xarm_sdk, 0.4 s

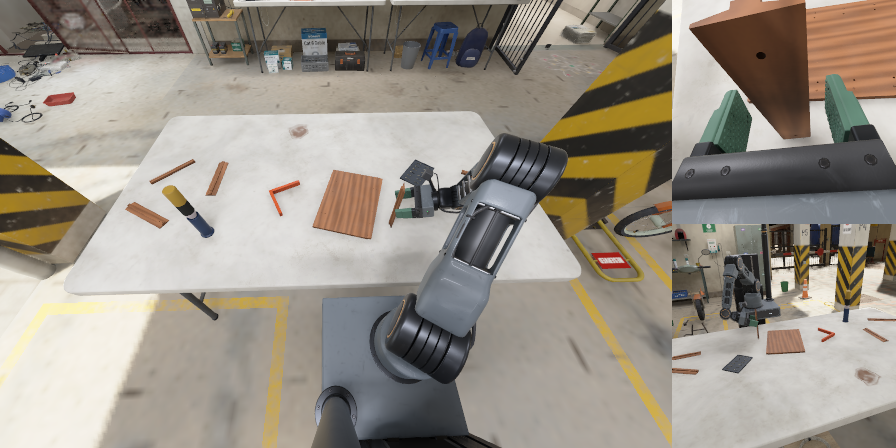R 474 -62 119, 16 92 -35, 99 -17 0, 70. Base. Camera 10 164 710, 55 -2 -83, -3 -100 0
arm.set_servo_cartesian([474.3, -62.1, 119.1, -179.8, -69.6, 80.2])
arm.set_gripper_position(634)
base.move(0.0, 0.0, 0.0)

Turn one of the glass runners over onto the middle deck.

arm.set_servo_cartesian([473.6, -68.5, 102.3, -181.9, -82.3, 82.1])
arm.set_gripper_position(521)
